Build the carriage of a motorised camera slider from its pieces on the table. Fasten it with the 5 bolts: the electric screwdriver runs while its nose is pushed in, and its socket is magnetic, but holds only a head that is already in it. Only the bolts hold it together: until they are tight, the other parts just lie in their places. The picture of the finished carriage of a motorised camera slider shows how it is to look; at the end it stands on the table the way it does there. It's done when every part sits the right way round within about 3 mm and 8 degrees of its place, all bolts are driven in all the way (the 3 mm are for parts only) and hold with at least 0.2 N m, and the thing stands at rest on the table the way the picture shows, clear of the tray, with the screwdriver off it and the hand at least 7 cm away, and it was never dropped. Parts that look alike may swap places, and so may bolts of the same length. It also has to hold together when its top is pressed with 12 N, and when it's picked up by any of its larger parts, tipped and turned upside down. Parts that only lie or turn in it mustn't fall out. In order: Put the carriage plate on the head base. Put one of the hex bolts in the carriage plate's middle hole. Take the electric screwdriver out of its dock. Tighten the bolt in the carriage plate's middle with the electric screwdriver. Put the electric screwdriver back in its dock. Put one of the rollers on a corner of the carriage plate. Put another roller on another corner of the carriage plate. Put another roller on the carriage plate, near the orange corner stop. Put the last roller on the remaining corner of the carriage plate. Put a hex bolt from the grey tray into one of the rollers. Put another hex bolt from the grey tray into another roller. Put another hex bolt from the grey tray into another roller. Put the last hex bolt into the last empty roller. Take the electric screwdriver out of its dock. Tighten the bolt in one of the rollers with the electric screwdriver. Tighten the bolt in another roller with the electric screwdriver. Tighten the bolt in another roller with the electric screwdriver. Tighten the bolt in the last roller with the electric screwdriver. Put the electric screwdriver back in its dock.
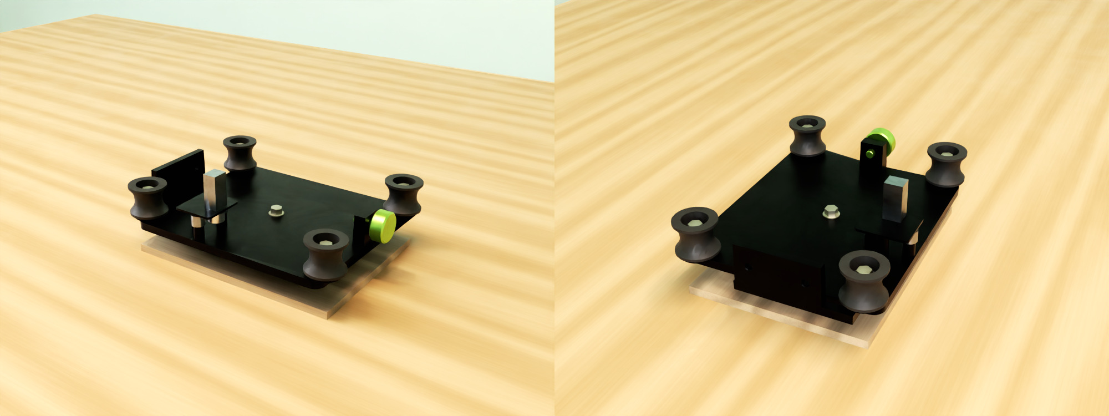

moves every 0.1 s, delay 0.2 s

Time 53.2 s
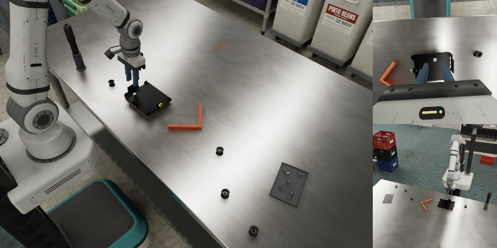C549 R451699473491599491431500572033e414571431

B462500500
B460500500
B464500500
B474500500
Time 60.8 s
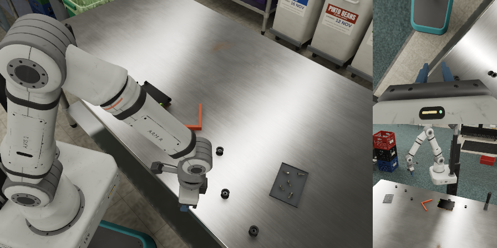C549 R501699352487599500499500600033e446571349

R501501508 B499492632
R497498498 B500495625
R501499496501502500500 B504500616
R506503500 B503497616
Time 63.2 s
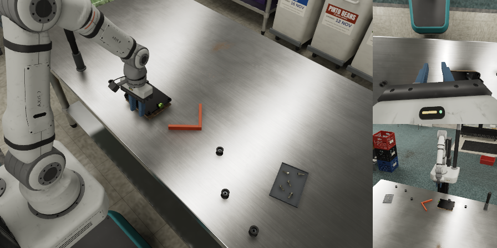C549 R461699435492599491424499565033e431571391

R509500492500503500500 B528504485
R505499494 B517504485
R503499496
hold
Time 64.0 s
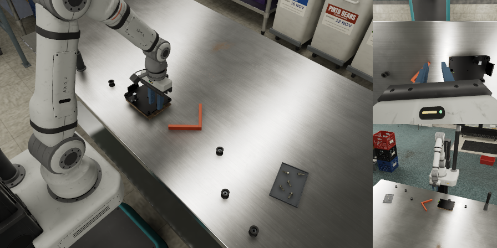C549 R476699440491599491428500569033e441571398

R498500501
R499500501
hold
hold
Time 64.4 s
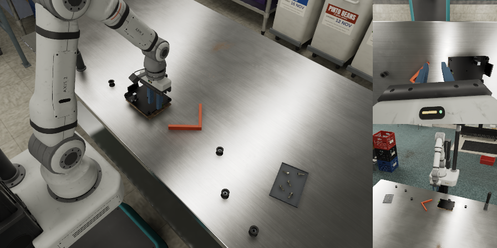C549 R475699441491599491427500568033e441571398

B500500500
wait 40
R504501498500501500482
R513502494501502499500
R525504489501504499500
R538506483501507498500
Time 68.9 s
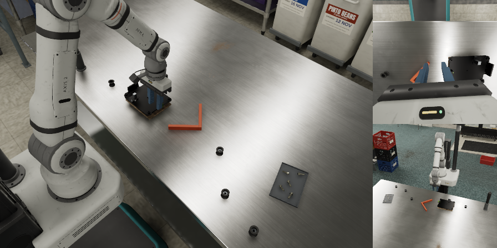C549 R477699440491599492428500570027e442571398

R546507480502509498500
R550506478502509497500
R550506479502509497500
R550506480502509497500
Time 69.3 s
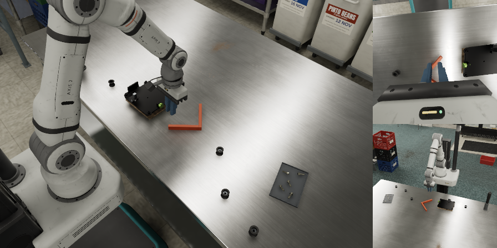C549 R495702432493600495436499577015e450574396

R550507480502509497500
R550507479501509496500
R550507479501509496500
R550507479501509496500
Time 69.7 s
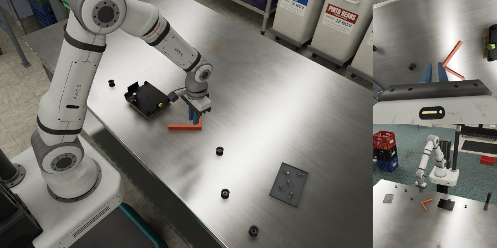C549 R515705423497600498447500585015e462578394

R550507479502509497500
R550507479502509497500
R549507479501509496500
R549507479501509496500
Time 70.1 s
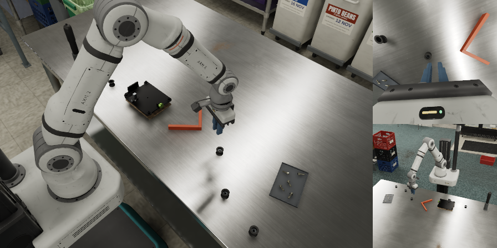C549 R536708414500600501459499591015e473584390

R549507479501510496500
R550508478501510496500
R550508478500509496500
R550508478500509496500
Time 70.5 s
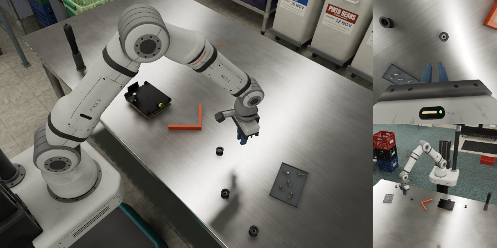C549 R554711406505600502470500595015e481590387

R550507479501509496500
R550507479501509496500
R550506479501509497500
R550506479500509496500
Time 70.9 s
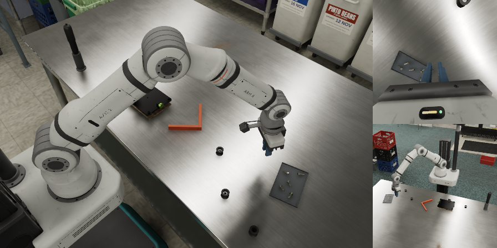C549 R575714396510600502483500598015e493600383

R545510481500509496500
R535520485500509496500
R523526491500508497500
R511524496500505497500
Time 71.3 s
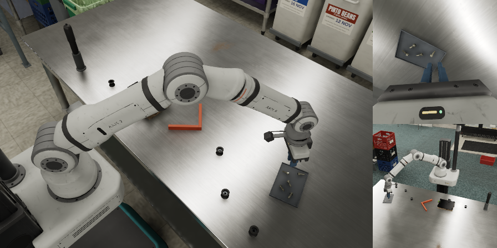C549 R594718387514599501496500600015e503614379

R503516500500502498500
hold
hold
hold
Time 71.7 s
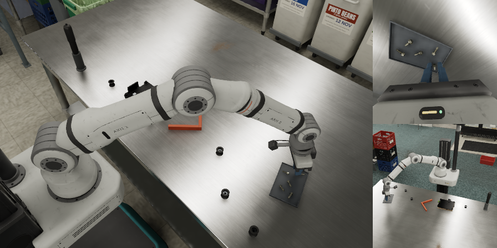C549 R599726386517599500502500600015e508623378

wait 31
R500501499500501500500
R500502499
R499503498500502500500
R499503498
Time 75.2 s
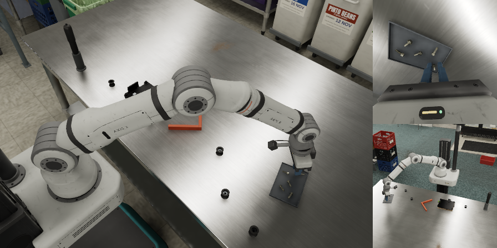C549 R599727385517599500503500600015e508623378

R499504498
R500505499
R500505500
R500504500
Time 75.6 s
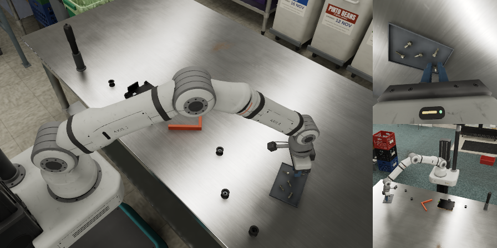C549 R598728385517598499504500600015e508624378

R500504500
R500503500
R500502500
R500501500
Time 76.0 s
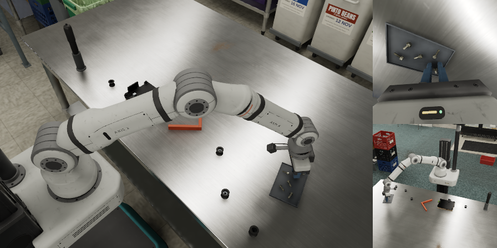C549 R599730385517599499504500600015e508625378

hold
hold
hold
hold
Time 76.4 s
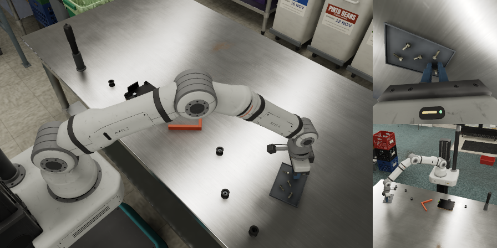C549 R599731385517599499504500600015e509625378

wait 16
R499500500500500500486
hold
R500500500
hold
hold
hold
hold
